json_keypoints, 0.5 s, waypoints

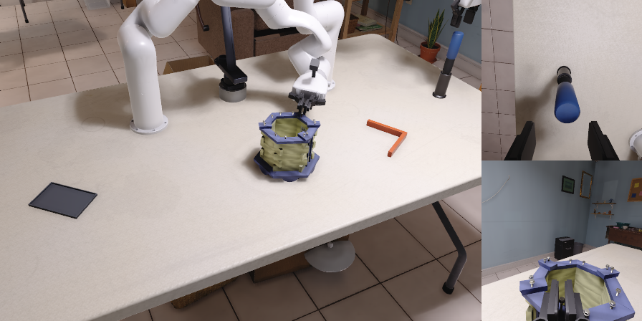R 390 53 917, 74 -67 2, -67 -74 7, 6. L 305 697 1045, 0 0 -100, 10 -99 0, 56. Camera 1307 -566 1572, -72 33 -62, 42 91 0
{"right": {"points": [300.4, 133.4, 914.2, 398.3, 62.8, 916.1, 380.8, 43.4, 917.8]}, "left": {"points": [305.3, 697.2, 1164.5, 309.1, 659.7, 1044.5, 301.4, 734.9, 1044.6]}}

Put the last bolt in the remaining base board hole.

{"right": {"points": [300.1, 133.3, 911.5, 395.8, 60.3, 913.5, 382.4, 45.5, 914.9]}, "left": {"points": [305.2, 697.3, 1164.6, 308.9, 659.8, 1044.5, 301.3, 735.1, 1044.6]}}
